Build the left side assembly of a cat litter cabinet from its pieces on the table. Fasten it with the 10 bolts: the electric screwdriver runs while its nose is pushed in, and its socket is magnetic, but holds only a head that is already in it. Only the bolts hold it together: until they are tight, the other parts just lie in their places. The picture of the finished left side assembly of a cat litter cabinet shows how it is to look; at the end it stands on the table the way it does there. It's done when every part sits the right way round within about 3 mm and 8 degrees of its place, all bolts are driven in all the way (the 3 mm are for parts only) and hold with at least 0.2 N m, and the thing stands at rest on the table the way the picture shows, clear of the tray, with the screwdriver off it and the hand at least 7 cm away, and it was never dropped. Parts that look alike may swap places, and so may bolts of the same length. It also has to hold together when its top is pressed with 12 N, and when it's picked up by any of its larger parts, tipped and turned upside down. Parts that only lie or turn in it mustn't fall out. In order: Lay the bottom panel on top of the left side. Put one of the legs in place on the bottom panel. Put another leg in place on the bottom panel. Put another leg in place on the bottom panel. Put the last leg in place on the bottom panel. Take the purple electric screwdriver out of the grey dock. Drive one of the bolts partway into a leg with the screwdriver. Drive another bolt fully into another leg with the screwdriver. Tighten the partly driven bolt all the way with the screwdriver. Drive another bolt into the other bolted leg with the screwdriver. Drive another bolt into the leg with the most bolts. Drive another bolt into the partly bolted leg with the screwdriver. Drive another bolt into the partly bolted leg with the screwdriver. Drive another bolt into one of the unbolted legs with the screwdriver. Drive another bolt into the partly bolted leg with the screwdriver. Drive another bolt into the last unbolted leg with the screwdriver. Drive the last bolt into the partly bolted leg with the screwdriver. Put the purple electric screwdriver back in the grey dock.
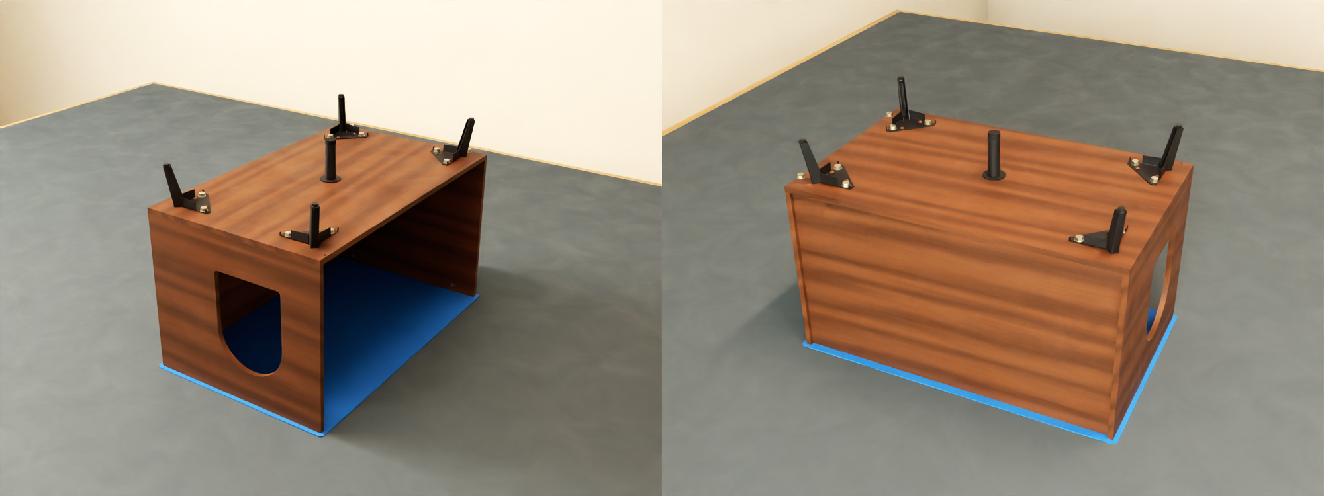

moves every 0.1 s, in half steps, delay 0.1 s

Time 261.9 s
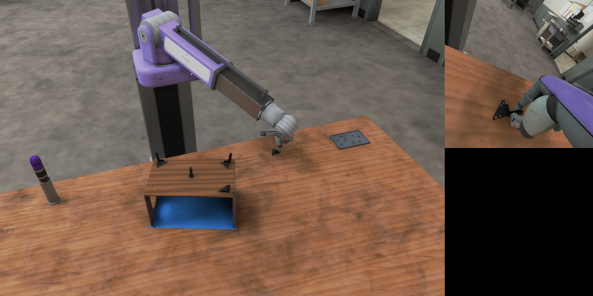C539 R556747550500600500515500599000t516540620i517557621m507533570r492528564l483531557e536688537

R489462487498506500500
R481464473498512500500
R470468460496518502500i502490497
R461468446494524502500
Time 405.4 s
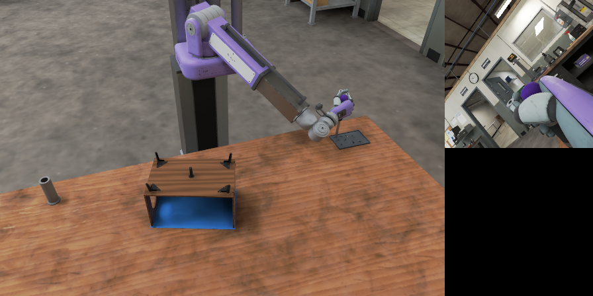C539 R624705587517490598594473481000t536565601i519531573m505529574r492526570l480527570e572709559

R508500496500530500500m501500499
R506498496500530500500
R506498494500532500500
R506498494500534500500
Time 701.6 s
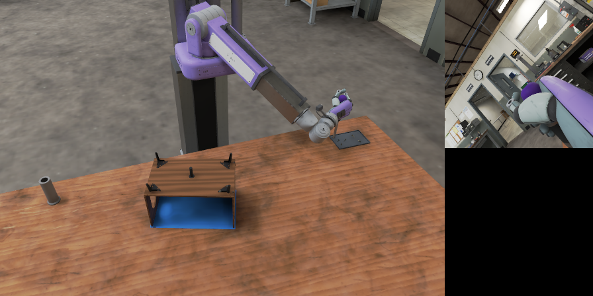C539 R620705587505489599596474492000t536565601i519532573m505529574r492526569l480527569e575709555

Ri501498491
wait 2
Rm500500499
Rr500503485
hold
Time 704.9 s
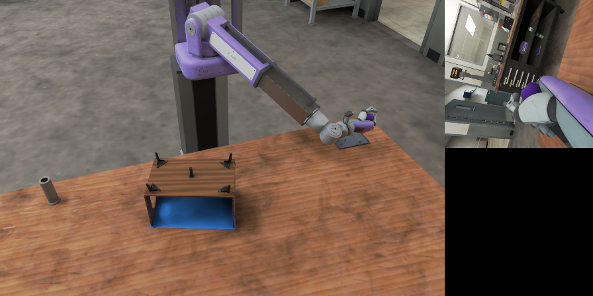C539 R649712563546478586584541465000t536565602i519531574m505529574r492526569l479527569e583705547

R534522470514520529500l503500484
R532522470514520527500
R530522472513520525500
R527524474513518523500
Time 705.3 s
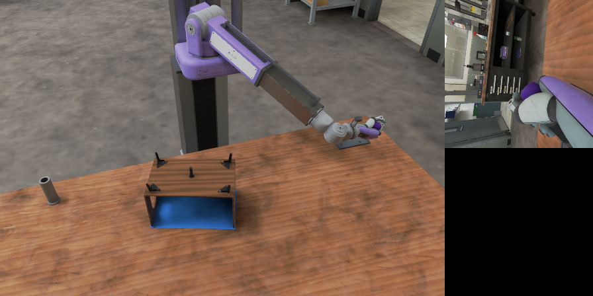C539 R657718556561479576570560460000t536566601i519531574m506529574r492526569l480527569e587705546

R521524479511516519500i501499490
R511526487507512512500t499504498
R502528498502506508500
R496524504
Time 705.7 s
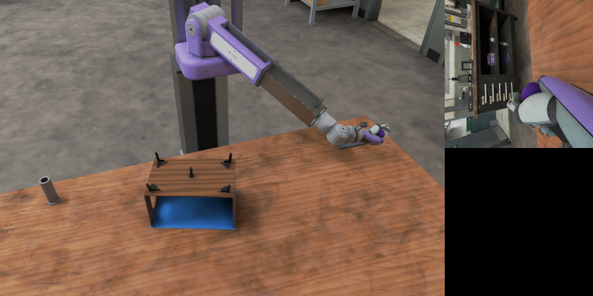C539 R660724553569480570561568459000t537566601i519531574m506529574r492526569l480527569e589708547

R494516504
R496508504t498504498l503500483
R498500502
Ri500499490m499500499
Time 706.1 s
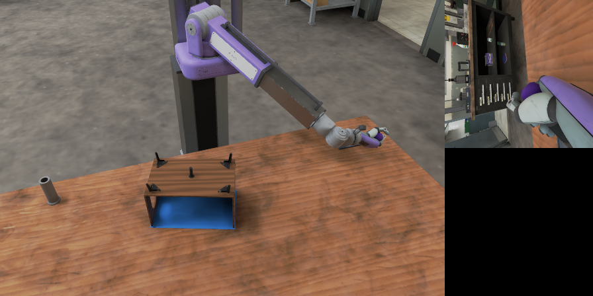C539 R660727553569481570560569459000t537566601i519531574m506529574r492526569l480527569e589709547

hold
hold
hold
Rr499503484
hold
hold
Rt497503499m501500499
hold
hold
hold
Rt498504498
hold
Ri501499491
Rl504500483
hold
Rr500503484
hold
hold
Rl503500484
hold
Ri502499490m499501498
Rt498504497
hold
hold
Rm500500499
hold
Rl503500484
hold
Ri501500490m501499499
Rt499503499
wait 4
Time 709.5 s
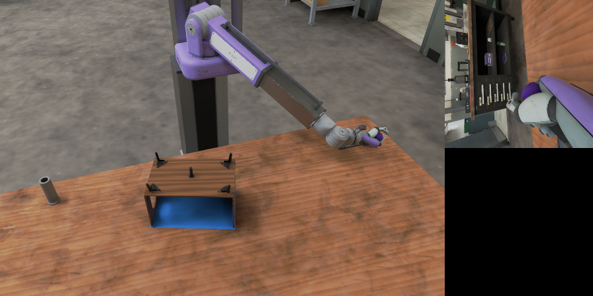C539 R660727553569481570560569459000t537565602i519532573m506529574r492526569l480527569e589709547

Rt498504498
hold
R500498508500496500500i500499491m500500498
R501498518500490500500
R499500518
R497500510500496500500
R494500504
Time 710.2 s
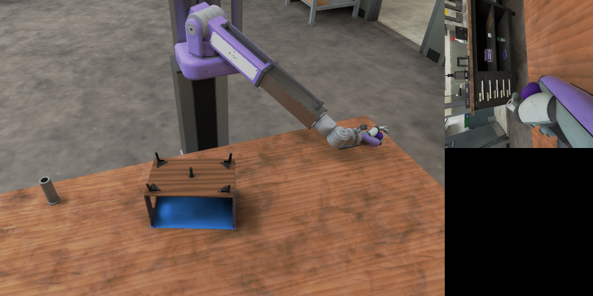C539 R660727556566481572561570462000t537565602i519532573m506529574r492526569l480527569e590710547

R494498504
R492496506m499500499
R492496506498498498500
R490496501498504498500i501499491l502500484
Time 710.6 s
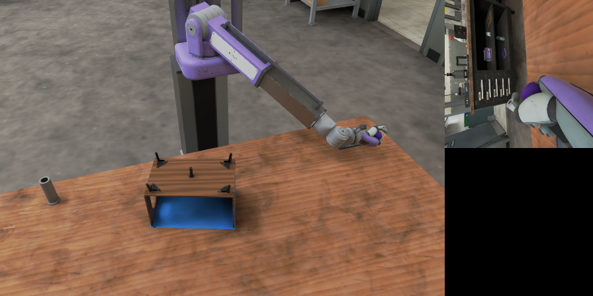C539 R659728557566481573561570463000t537565602i519532573m505529574r492526569l480527569e589710548

R485496491498510498500
R483496485498516498500
R483496481498518500500l503500484
R485496483498514500500t497504498
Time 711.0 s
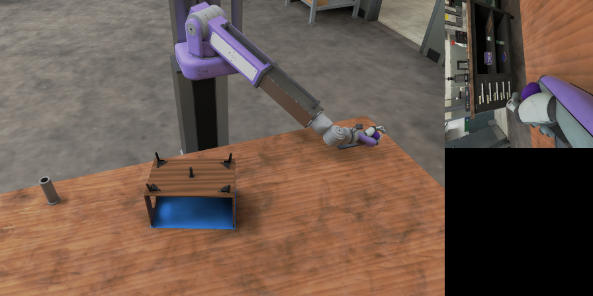C539 R657727554571481568558569458000t537565602i519532573m505529574r492526569l480527569e585709550

R487496489500510498500m501500499
R494498494
hold
hold
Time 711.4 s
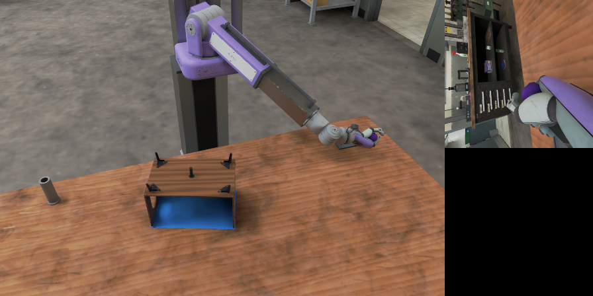C539 R655727552575481563556569455000t536565602i519532573m506529574r492526569l480527569e583709551

hold
Ri501498491
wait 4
Rt498504497
Rl504500483
hold
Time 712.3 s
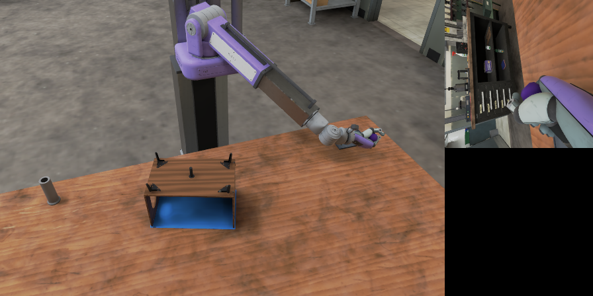C539 R655727552575481563556570455000t536566601i519531574m505529574r492526569l480527569e583709551

Rm499500499
hold
Rl503500484
hold
Rt498503499i501499490
hold
Rm501500499r500503485
hold
Rl503500484
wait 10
R498496502m499500498
R498496504l502500484
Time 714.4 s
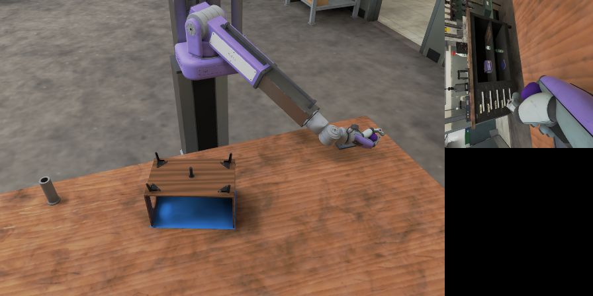C539 R655727552575481563556570455000t536565602i519531574m506529574r492526569l480527569e583709551

R498496506
hold
R498498504l503500484
R498500502500500500500
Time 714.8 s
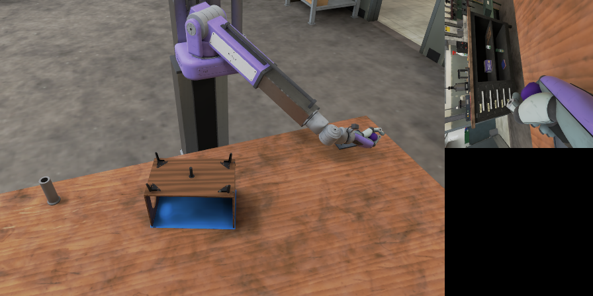C539 R655727552575481564556569455000t536565602i519531574m505529574r492526569l480527569e583709551

R498502502502500502500m501500499
R500506500502502504500t499503498
R500508500504502506500
R502510498506502506500
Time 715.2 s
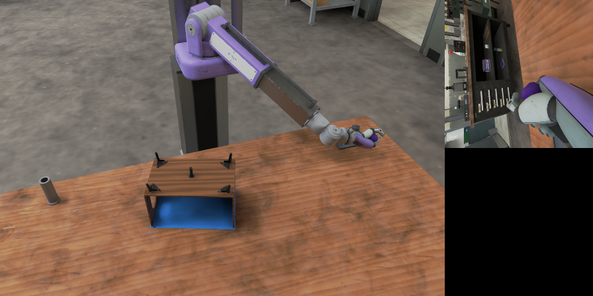C539 R656729552575482564554572457000t537565602i519531574m506529574r492526569l480527569e584709550

hold
hold
R496496502502502500500
hold
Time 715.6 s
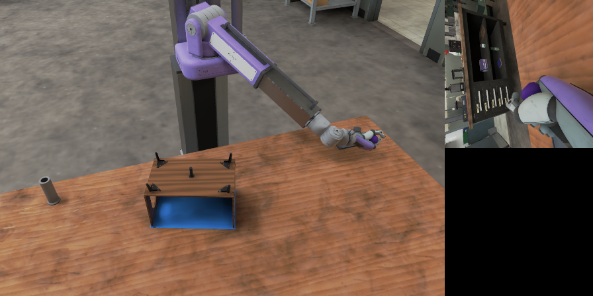C539 R656730552575481563553574458000t537565601i519531574m506529574r492526569l480527569e585710549

Rr499503484
R496496502500502500500i500499490
hold
Rm499500499l503500483
hold
hold
Rt498504499
hold
Ri501499490
Rr500503484
Rt497504497m501500499
hold
hold
hold
Rt498504498
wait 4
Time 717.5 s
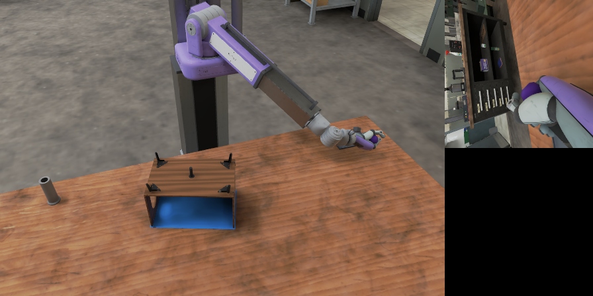C539 R656729552575481563554573458000t536565602i519531574m505529574r492526569l480527569e584710549

hold
hold
hold
hold
Rm499500499
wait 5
Rm501500499
R494494500498504500500
R486484493494512494500
R477476487489516491500
R481480491494512492500
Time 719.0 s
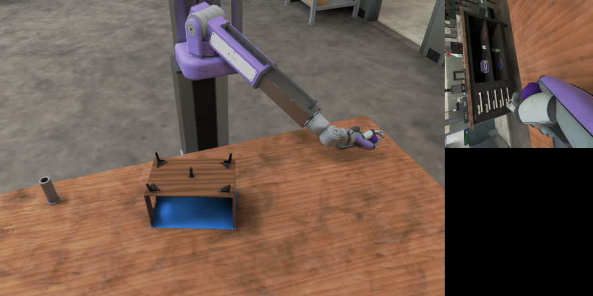C539 R655728550577481560553571454000t536565602i519531574m506529574r492526569l480527569e581709551

R492492498498504494500
R498496500502500496500
R498496502500498496500
R496494502
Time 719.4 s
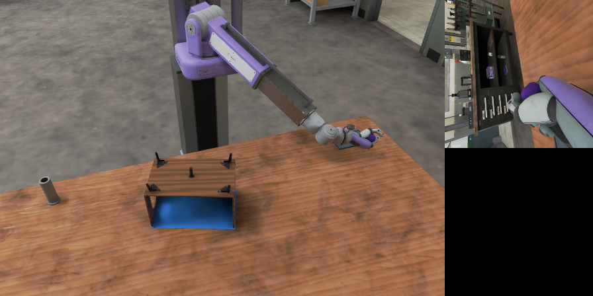C539 R653726550578478558555568452000t536565602i519531574m506529574r492526569l480527569e580710552

R496496504
hold
R498498504500500500500
R498500504
R498502504502500502500m499500498
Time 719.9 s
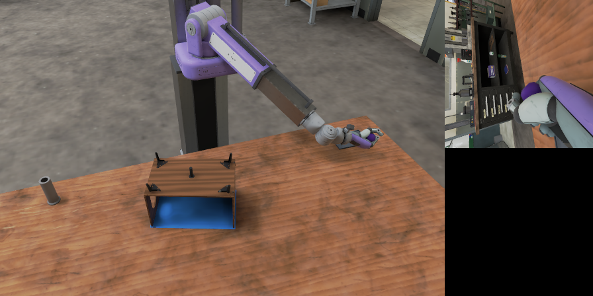C539 R653726550578478559556568452000t536565602i519531574m506529574r492526569l480527569e580710552

R498506500504500504500t499504497
R500508498506500504500
R500512496508502506500
R500512498508502506500
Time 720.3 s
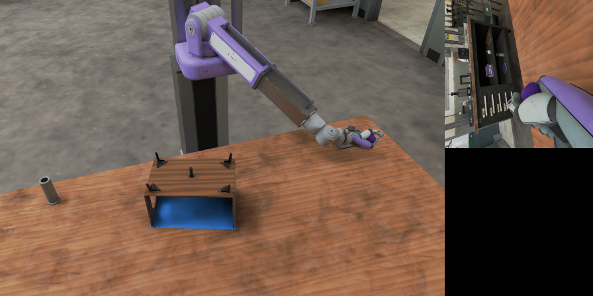C539 R654728550578478559554571455000t537566601i519531573m505529574r492526569l480527569e581711550

Ri501499490
R498498502502502502500
Rm501500499
hold
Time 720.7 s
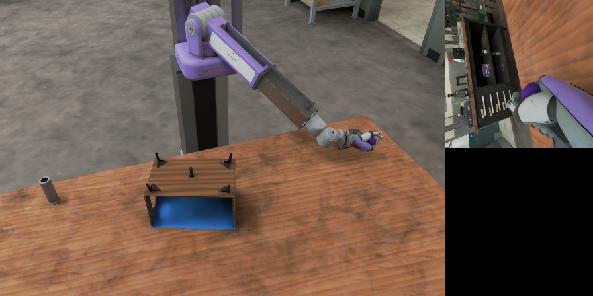C539 R654729549578478558553573457000t537566601i519531573m505529574r492526569l480527569e581711550

hold
hold
hold
hold
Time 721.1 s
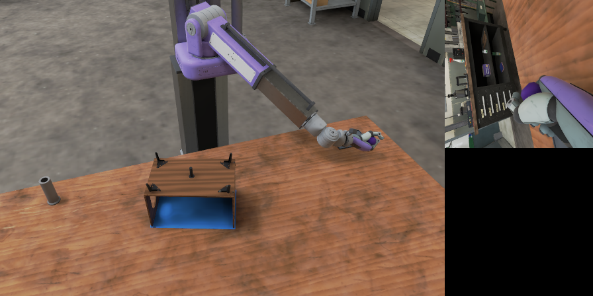C539 R654729549578478558553573457000t537566601i519531573m506529574r492526569l480527569e581711550

hold
hold
Rt498504499m500499499
hold
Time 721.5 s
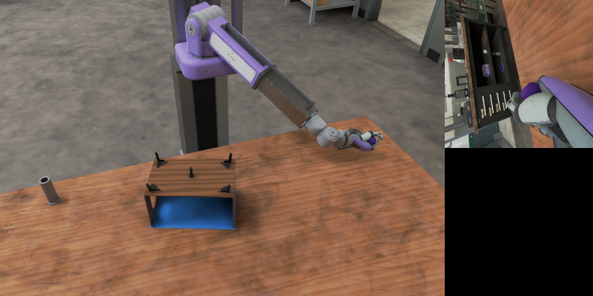C539 R654729549578478558553573457000t537566601i519531573m506529574r492526569l480527569e581711550

hold
hold
Rt497505497
hold
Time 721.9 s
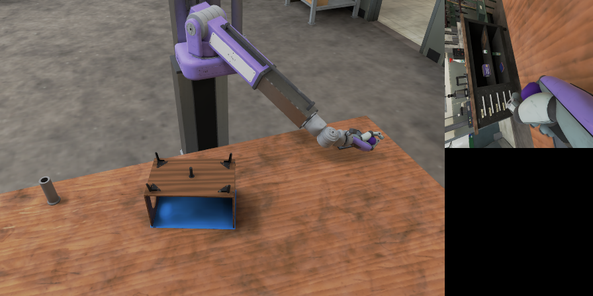C539 R654729549578478558553573457000t537565602i519531573m506528574r492526569l480527569e581711550

Rm499500499
hold
hold
hold
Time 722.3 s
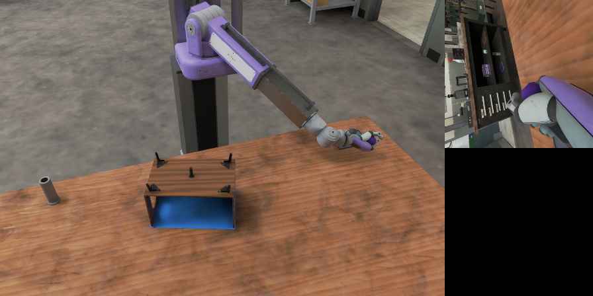C539 R654729549578478558552573457000t536565602i519531573m505528574r492526569l480527569e581711550

Rm500501498
hold
hold
hold
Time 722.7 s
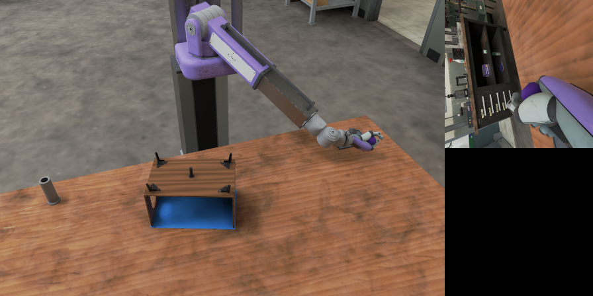C539 R654729549579478558552573457000t536565602i519531573m505529574r492526569l480527569e581711550

Rm501500499
hold
hold
hold
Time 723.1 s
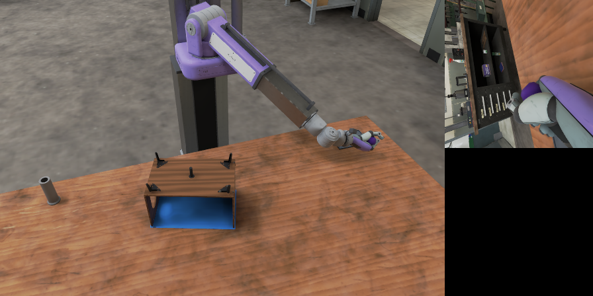C539 R654729549579478558552574457000t536565602i519531573m506529574r492526569l480527569e581711550

hold
Ri500499490
hold
hold
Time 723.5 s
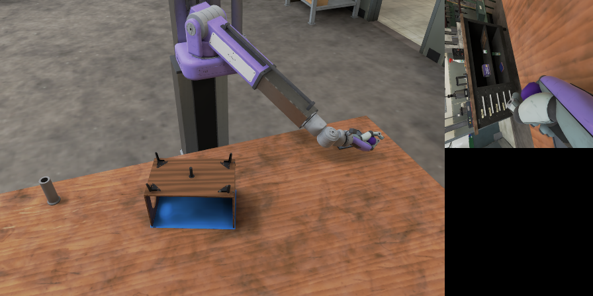C539 R654729549579478558552574457000t536565602i519531573m506529574r492526569l480527569e581711550

hold
R494492504496500496500
R492480506489500491500m500499499
R490476507489498487500i501499490
R492482504497496486500
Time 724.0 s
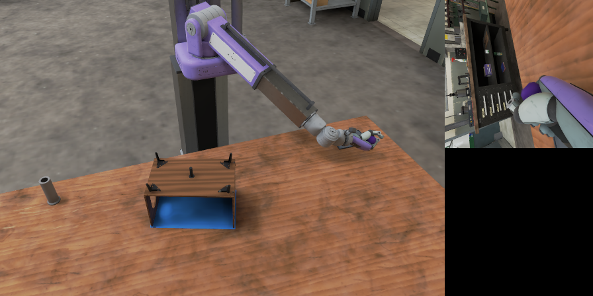C539 R654728550578477559554571455000t536565602i519532573m506529574r492526569l480527569e581710551

R496490502503494488500
R496492502505492490500
R496492502506492492500
R496494502t498504497
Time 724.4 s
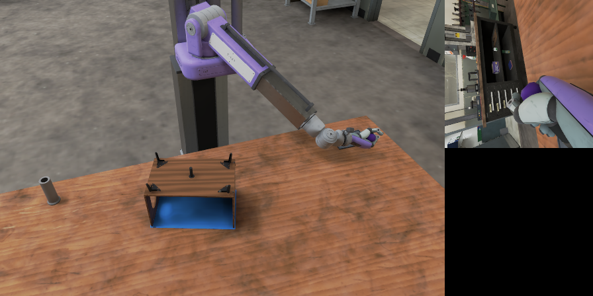C539 R653725550573470562563566459000t536565602i519532573m506528574r492526569l480527569e580713549

R496496502r499503484
R496496504m499500498
R496498504
R496500502500500500500
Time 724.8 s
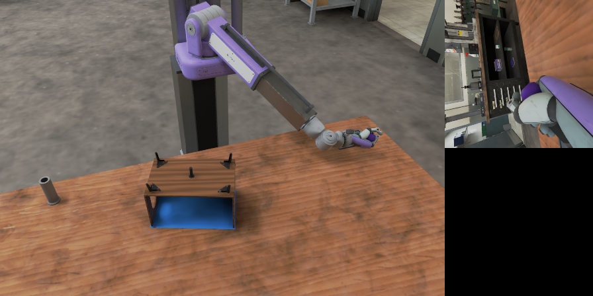C539 R652724551572468562564566460000t536566601i519532573m505528574r491526569l480527569e580713549

R498504500502500502500l503500484
R500508496504502506500t498503499
R500510494506502508500r500503484
R500512494508500506500m501501499
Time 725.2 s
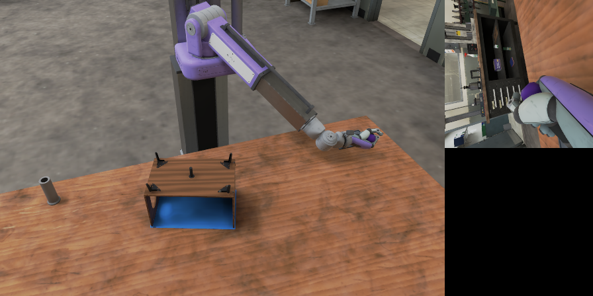C539 R653726550573468561562568461000t536566601i519532573m505529574r491526569l480527569e581714548

R500508496506500504500
hold
R496498502500500502500
hold
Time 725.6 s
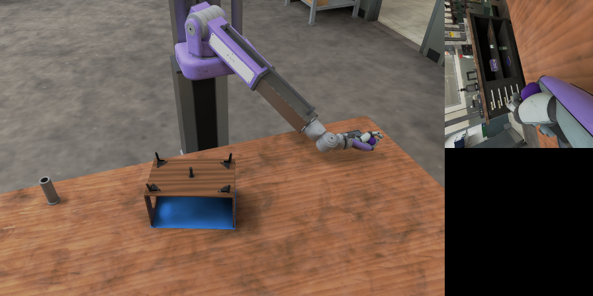C539 R653727549573467560561571464000t536565602i519532573m506529574r492526569l480527569e581715547

Rm500500499
hold
Ri502498491
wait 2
Rt498504498
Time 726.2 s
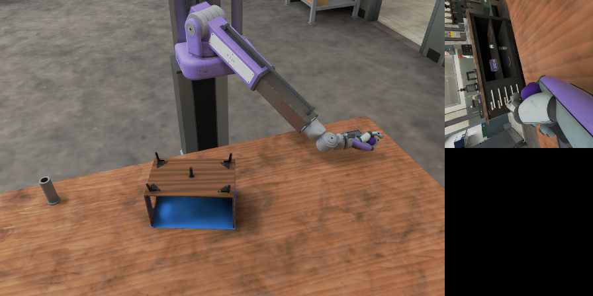C539 R653727549573467560561571464000t536565602i520531574m506529574r492526569l480527569e581715547

hold
Ri501499490m500499499
hold
R498494504498500500500
R496484508490500497500
R494480508482504497500
R496490504480510507500i500499490
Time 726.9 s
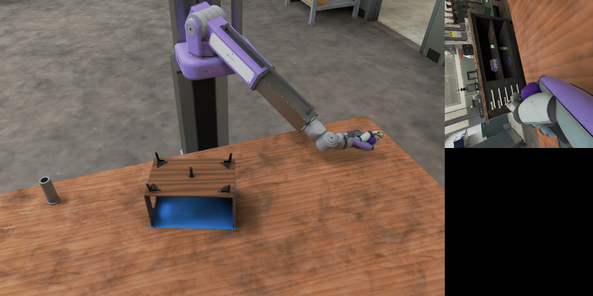C539 R653726550573469561562568461000t536565602i519531574m506528574r492526569l480527569e581713549

R500502500479516519500
R504508496481518523500m500500498
R504508496483516521500
R500504500489510513500
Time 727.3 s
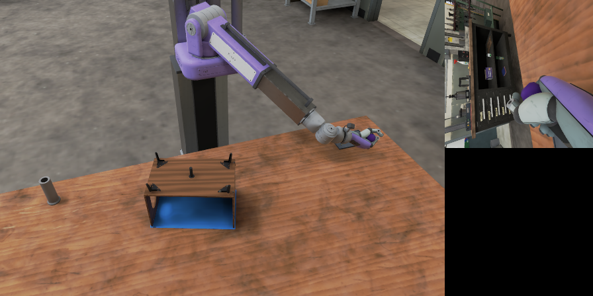C539 R654728549582486556549569446000t536565602i519531574m506528574r492526569l480527569e580707554

hold
hold
R496498502500500500500m500501499
R496498502
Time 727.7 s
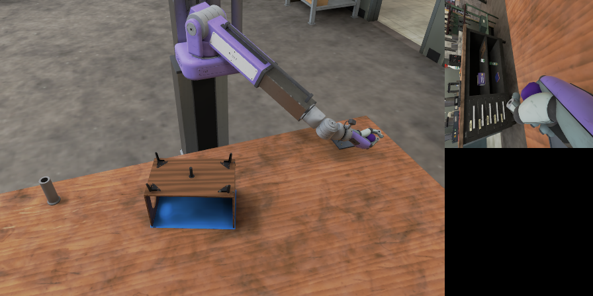C539 R654728549584491554544569443000t536565602i519531573m506529574r492526569l480527569e580705555

R498502502502502502500
R500506500504502504500
R500508500506500504500
R500510498506500506500
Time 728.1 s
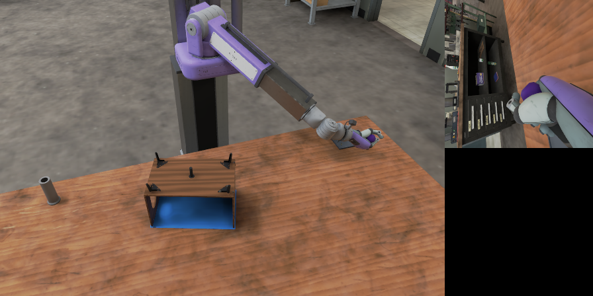C539 R654730549584492554543571444000t536565602i519531573m506529574r492526569l480527569e581706555

R500510498506502506500
R498504498i501499491
hold
R496496502m500500498
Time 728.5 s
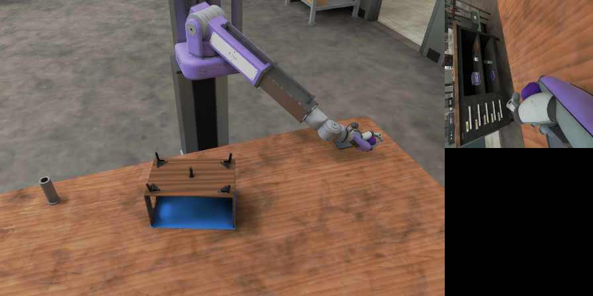C539 R655731548584492553540574447000t536565602i519531574m506529574r492526569l480527569e582706554

hold
hold
Rm500499499
hold
hold
Rt499504497
hold
hold
hold
Rm500500498
hold
hold
hold
Rt498504499
Rm500501499
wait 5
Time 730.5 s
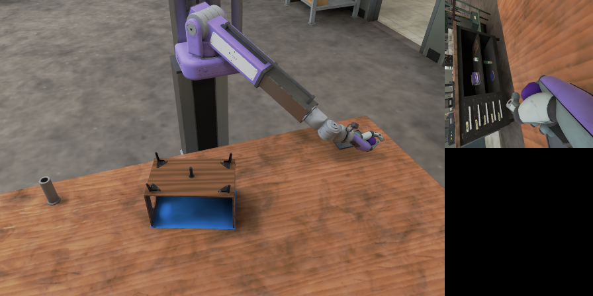C539 R655731548584492553541574447000t536565602i519531574m505529574r492526569l480527569e582706554

Rt497505497
Rm500500499
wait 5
Rm500499498
hold
hold
Rm500500499
hold
R494488504498500494500
R492476508493498486500
R492474508497494480500
R494480506507488480500
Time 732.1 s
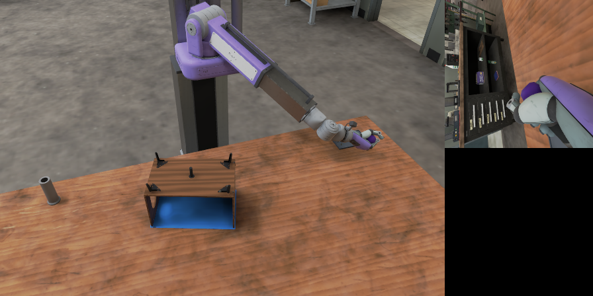C539 R654728549582487555547570446000t536565602i519531574m505529574r492526569l480527569e581707554

R494486504513486479500
R492488504513486479500
R492488502513488481500t498504497
R492490502513486481500
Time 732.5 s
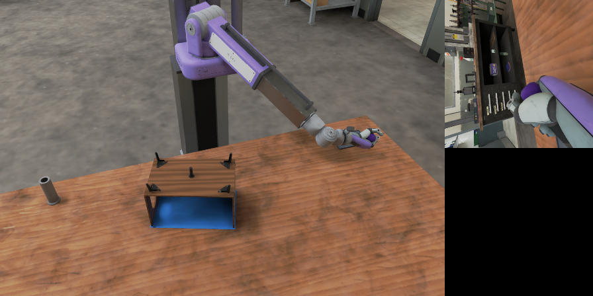C539 R653725550574471561561567458000t536565602i519531574m505529574r492526569l480527569e580712550

R494490502513486481500
R494488504513484481500
R494490504509488485500
R496494504
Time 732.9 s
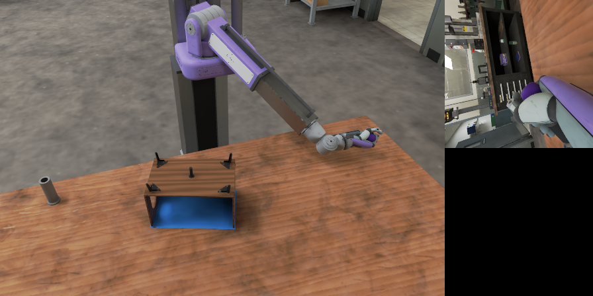C539 R652723551564457564572562470000t536566601i519531574m505529574r492526569l480527569e582718545

R496496504
R496498504
R496498502
R496500502500500500500
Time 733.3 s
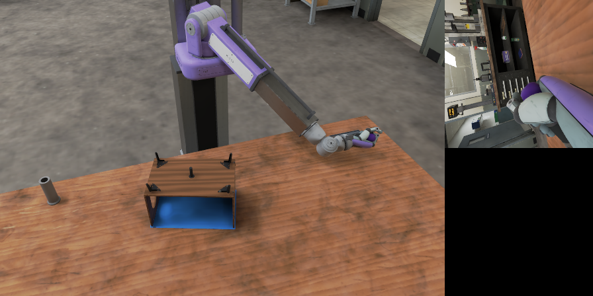C539 R651723551563456564573562471000t536566601i519531574m505529574r492526569l480527569e582718545

R496502500502500502500r499503484
R498506498504500504500
R500510494506502506500
R500514494508502506500m500501499
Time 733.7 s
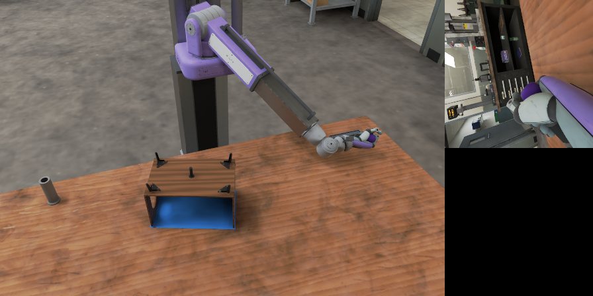C539 R652724550564455563572564473000t536566601i519531574m505529574r491526569l480527569e582719545

R500510496506500506500
Rt498503499
hold
Rr500503484
Rm500500499
